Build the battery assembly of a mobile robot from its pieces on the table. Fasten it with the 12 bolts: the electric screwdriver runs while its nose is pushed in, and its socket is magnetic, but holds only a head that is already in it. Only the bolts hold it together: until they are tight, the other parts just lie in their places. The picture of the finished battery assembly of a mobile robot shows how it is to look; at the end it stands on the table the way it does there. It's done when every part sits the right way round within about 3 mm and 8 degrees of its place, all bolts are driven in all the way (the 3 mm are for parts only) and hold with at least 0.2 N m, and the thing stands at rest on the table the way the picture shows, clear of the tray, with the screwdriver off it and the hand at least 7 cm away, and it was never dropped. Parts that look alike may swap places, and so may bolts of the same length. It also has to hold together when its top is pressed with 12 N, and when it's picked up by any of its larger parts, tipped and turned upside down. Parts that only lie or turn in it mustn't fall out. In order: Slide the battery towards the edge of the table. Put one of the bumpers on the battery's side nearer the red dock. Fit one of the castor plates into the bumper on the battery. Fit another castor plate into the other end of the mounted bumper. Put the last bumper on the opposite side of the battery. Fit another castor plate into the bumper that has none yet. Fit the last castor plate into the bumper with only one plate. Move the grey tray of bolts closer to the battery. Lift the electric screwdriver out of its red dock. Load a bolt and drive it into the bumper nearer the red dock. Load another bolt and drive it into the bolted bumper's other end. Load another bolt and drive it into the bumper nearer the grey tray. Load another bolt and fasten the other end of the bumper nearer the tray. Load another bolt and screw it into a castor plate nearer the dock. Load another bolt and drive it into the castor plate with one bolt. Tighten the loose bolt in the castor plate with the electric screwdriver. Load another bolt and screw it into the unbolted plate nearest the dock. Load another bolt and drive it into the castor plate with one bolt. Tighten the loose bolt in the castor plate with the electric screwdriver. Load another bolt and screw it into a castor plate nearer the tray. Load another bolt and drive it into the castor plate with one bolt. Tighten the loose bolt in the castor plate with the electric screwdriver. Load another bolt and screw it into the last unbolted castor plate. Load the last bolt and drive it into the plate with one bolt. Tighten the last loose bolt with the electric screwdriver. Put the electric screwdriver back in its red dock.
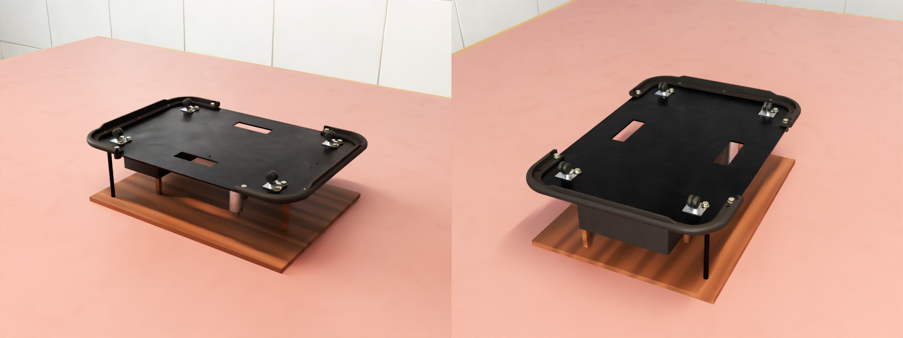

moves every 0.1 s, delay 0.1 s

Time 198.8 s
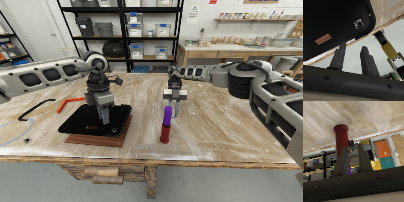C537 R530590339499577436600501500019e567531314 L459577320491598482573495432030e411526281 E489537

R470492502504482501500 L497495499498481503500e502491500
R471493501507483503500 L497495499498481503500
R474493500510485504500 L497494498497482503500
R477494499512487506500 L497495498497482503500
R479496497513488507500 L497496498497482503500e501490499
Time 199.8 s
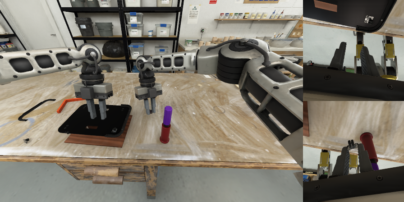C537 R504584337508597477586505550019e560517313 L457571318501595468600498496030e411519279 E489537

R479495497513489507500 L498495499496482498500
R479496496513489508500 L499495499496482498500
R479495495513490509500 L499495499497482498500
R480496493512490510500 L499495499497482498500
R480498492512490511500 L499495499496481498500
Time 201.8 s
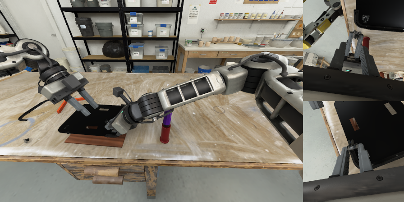C537 R464581315421558520525500597019e576528313 L457566317555582486525500597030e392522261 E489537

R497500497 L513519497
L509513498
L504506499
hold
hold
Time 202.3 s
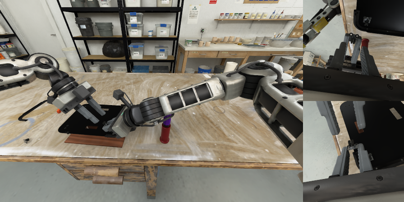C537 R463581315421557520524500597019e576531313 L460570316556582486524500597030e392524262 E489537

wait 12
L501500500500500500489
L503504499
L506510497501500500500
L508513497
L508513497501500499500
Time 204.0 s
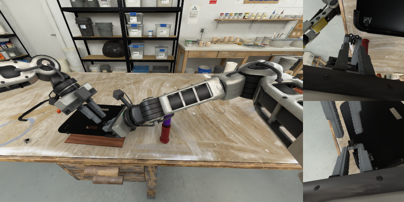C537 R463581315421557520524500597019e576530313 L461573315556582487524499597019e392525262 E489537

L505509498
hold
L500500500
L500500500500500500489
hold
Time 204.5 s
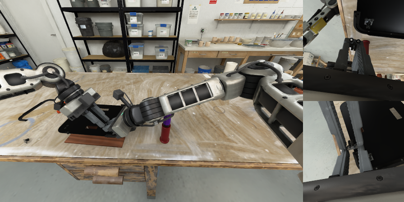C537 R463581315421557520524500597019e576530313 L463576315556582487524498597017e392526262 E489537

R500500500
hold
L500500500500500500497
L500500500500500500507
hold
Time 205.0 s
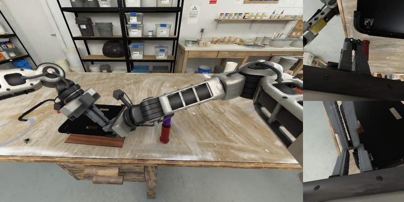C537 R463581315421557520524500597019e576530313 L463576315556582487524498597008e392526262 E489537

hold
hold
hold
hold
hold
hold
hold
R500500500499500500516
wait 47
R508496498 L497495503500500501500
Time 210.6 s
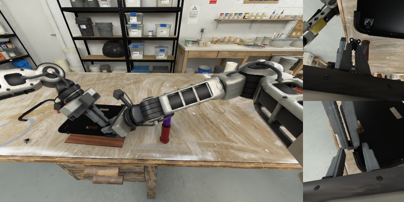C537 R463581315421557519524501597035e576530313 L463576315556582487524498597008e392526262 E489537

R519489495e519488495 L493488507500499503500
R529482494500501499500 L497492518501498507500
R534477494499503497500 L505504530502497512500
R533475496497507494500e523465485 L511513537502496515500
R528474498496510491500 L513513539503496517500
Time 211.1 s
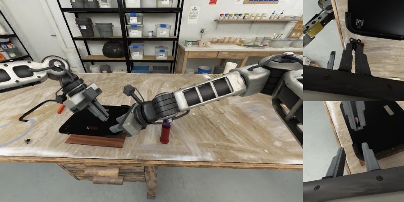C537 R478571312424561523530501595035e589519307 L464576327543590491521500598008e400522272 E489537

R524475499495512488500 L512513538504496517500
R523476501494513488500 L513512539504495516500
R524480500494513488500 L512513539503495516500
R527483500493513489500 L512513539503496517500
R530487500492513490500e509481486 L511514536503496516500
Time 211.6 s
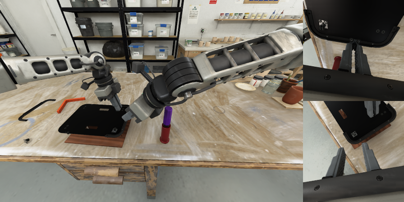C537 R490560312443577530550502587035e593502300 L470582346517598497514501599008e426520288 E489537

R532492501491513490500 L510517532502496514500
R533496501491513490500 L506519521501498509500
R534499500490513491500 L502520508501499504500
R534500500490513492500 L500514502
R535500500490512492500
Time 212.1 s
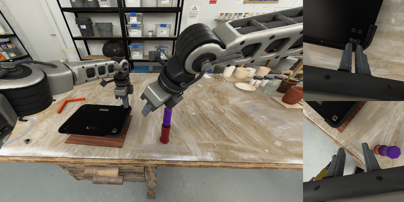C537 R508557312465590527570506571035e600500294 L473592357500600500509500600008e443527293 E489537

R536501500490512491500 L500501500
R536500500490513491500e512500489
R536500500490513492500
R536500500490513492500
R536500500490513492500
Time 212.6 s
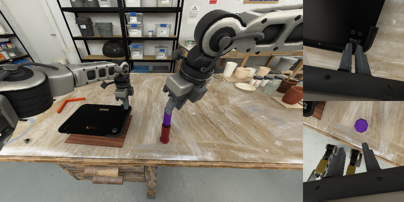C537 R528557312484598515586506551035e608501288 L473592357500600500509500600008e442527293 E489537

R535500499490513491500
R531500499491511492500
R524500499493508494500e506500494
R515500500496505496500
R505500500498502498500
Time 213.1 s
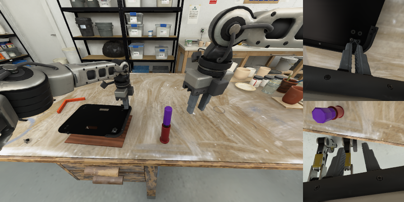C537 R544557312499600501594501533035e612503285 L473592357500600500509500600008e442527293 E489537

R500500500
hold
hold
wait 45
L499501500
L494503501
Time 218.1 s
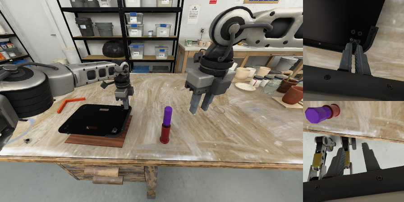C537 R545557312500600500595500532035e612503285 L473592357500600500509500600008e442527293 E489537

L490506501501501501500
L492507501
L497506500
L499504500
hold
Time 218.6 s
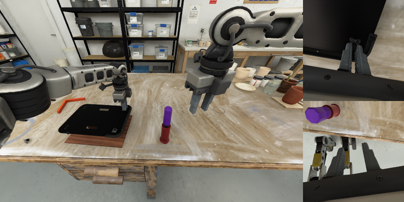C537 R545557312500600500595500532035e612503285 L470595357499600501510499600008e440528292 E489537

hold
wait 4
L499501500500500500514
L499501500500500500512
hold
hold
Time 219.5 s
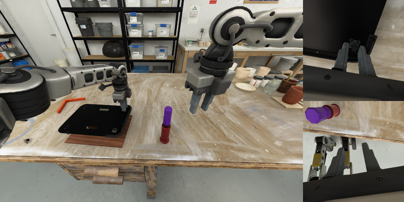C537 R545557312500600500595500532035e612503285 L470595357499600501510499600020e440528292 E489537

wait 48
L500497500
L500486500
L499473498500501500500
L495465491500505500500
L491464483500510500500
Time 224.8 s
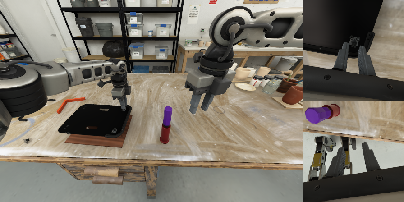C537 R545557312500600500595500532035e612503285 L469585355499600501513499599020e437522291 E489537

L487466476500514500500
L484470471499517500500
L483474469499518500500
L483477468499518500500
L481481465499518500500
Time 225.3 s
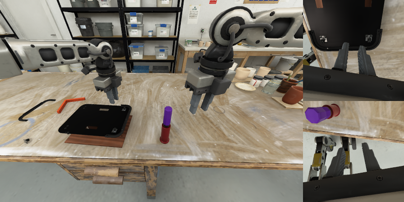C537 R545557312500600500595500532035e612503285 L462570342499600501539499592020e419510281 E489537

L480486464499518500500
L479490463499518500500
L478493461499518500500
L478496460499518500500
L478498460499518500500e471501468
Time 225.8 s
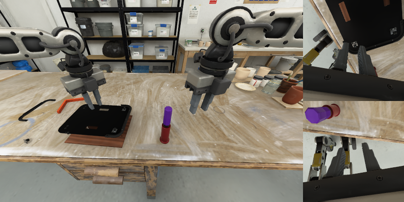C537 R545557312500600500595501532035e612503285 L451564322499600501568499574020e400508266 E489537

L478498460499518500500
L478498461499518500500
L478498461499518500500
L479497463499518500500
L483497469499515500500
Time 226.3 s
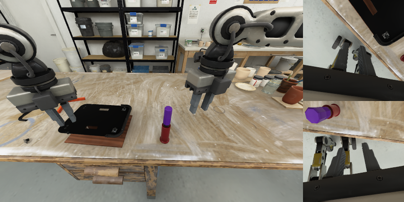C537 R545557312500600500595500532035e612503285 L438562298500600501590500544020e387511247 E489537

L488499477499511500500
L494500488
L498500496
hold
hold
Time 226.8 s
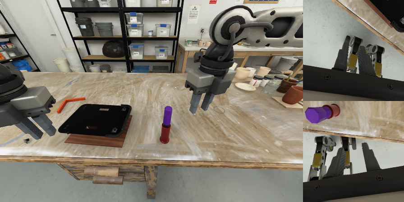C537 R545557312500600500595500532035e612503285 L434561292500600500594500535020e383513241 E489537

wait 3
L499500500 B500500503
R498500501 L498500498 B500500509
R494500502500498500500 L495500495500498500500 B500500517
R490500503500497500500 L493500493500497500500 B500500525
R489500504500497500500 L491500491500497500500 B500500533
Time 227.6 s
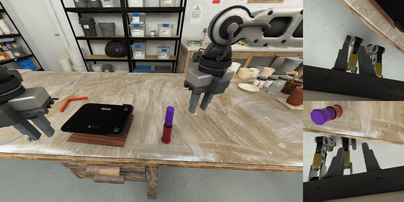C537 R543557312500600500594500534035e609502288 L433561291500600500593500537020e382514237 E489537

R489500504500497500500 L491500491500497500500 B500500540
R489500504500497500500 L492500491500497500500 B500500546
R489500503500497500500 L493500491500497500500 B500500552
R490500503500497500500 L493500492500497500500 B500500558
R490500503501497500500 L493500492500497500500 B500500564
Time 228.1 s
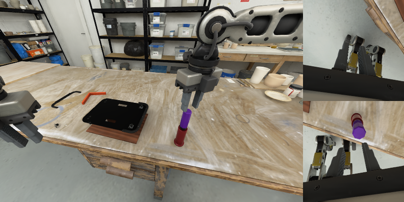C537 R537557314500600499592500539035e603500293 L429562286500600500591500542020e380517229 E489537

R491500502501497500500 L494500493500497500500 B500500568
R492500502500497500500 L494500493 B500500572
R493500502 L495500494500498500500 B500500576
R494500501500498500500 L496500495 B500500579
R495500501 L497500496499498501500 B500500581
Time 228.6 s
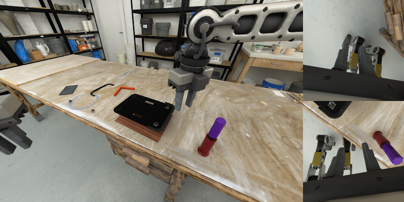C537 R532557315500600500590500544035e601499293 L425562282500600501589499546020e379520228 E489537

R496500501 L497500496 B500500582
R497500501500499501500 L498500497500499500500 B500500583
B500500582
B500500581
B500500580
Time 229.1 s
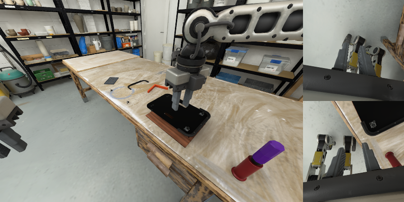C537 R531557316499600500589501545035e598499296 L425562281500600500588500548020e379520222 E489537

R501500499 L501500501 B500500578
R503500499500501500500 L502500502500501500500 B500500575
R505500499500502500500 L503500504500502500500 B500500571
R506500499 L503500505 B500500566
R506500498500502500500 L504500505500502500500 B500500561
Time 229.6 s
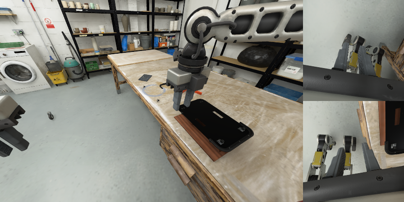C537 R532557315499600499590501544035e600499295 L425562282500600500589500546020e379520225 E489537

R507500498500502500500 L505500506500502500500 B500500556
R508500498500502500500 L505500506500502500500 B500500550
R509500498500503500500 L506500507500502500500e503491509 B500500543
R510500497500503500500 L507500508500503500500 B500500536
R510500497500503500500 L507500509500503501500 B500500529
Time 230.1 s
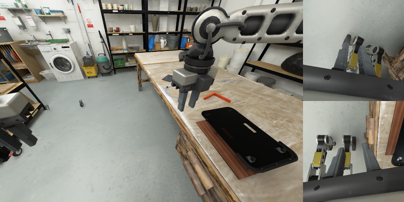C537 R537557314499600500592501540035e605501291 L428562285500600500590500543020e380517231 E489537

R510500497500503500500 L508500509500503500500 B500500522
R511500497500503500500 L508499509500503500500 B500500514
R512500496500503500500 L508500508500504500500 B500500507
R512500496500503500500 L509500508500504500500 B503500502
R509500497500503500500 L507500508500503500500 B509500500
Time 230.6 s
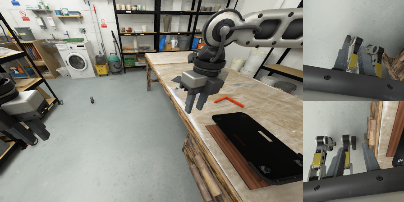C537 R543557312499600500594501534035e611503287 L433563290500600500593500536020e383515240 E489537

R505501499 L505500506 B517500499
R503501500500501500500 B525500500
R501500500 B532500500
L500500501 B538500500
B544500500
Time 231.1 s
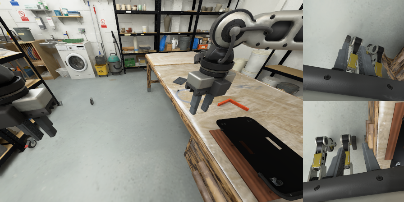C537 R545558312499600500595501532035e613504285 L434562292500600500594500535020e383514242 E489537

B550500500
B556500500
B560500500
B563500500
B566500500
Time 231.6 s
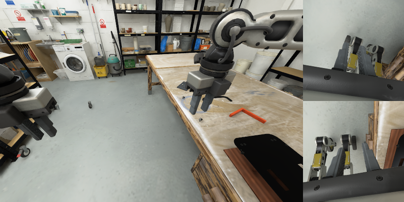C537 R545558312499600500595501532035e612504289 L434562292500600500594500535020e383514245 E489537

B569500500
B571500500
B571500499
B570500499
B569500500
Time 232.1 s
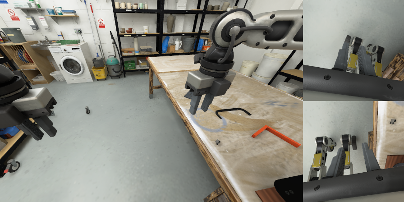C537 R545558312499600500595501532035e612504289 L434562292500600500594500535020e383514245 E489537

B568500500
B566500500
B562500500
B557500500
B552500500
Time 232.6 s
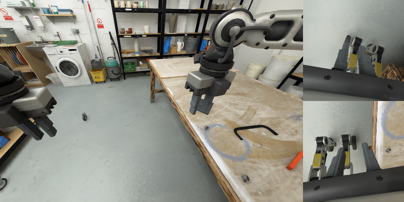C537 R545558312499600500595501532035e612504288 L434562292500600500594500535020e383514244 E489537

B547500500
B541500500
B535500500
L500500499 B528500500
B520500500
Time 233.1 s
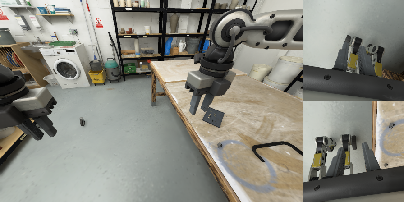C537 R545558312499600500595501532035e612504286 L434562292500600500594500535020e383514243 E489537

B512500500
B505500500
R501500499 L501500500 B501500497
R503500499500501500500 L502500502500501500500 B500500492
R506500498500502500500 L504500504500502500500 B500500485
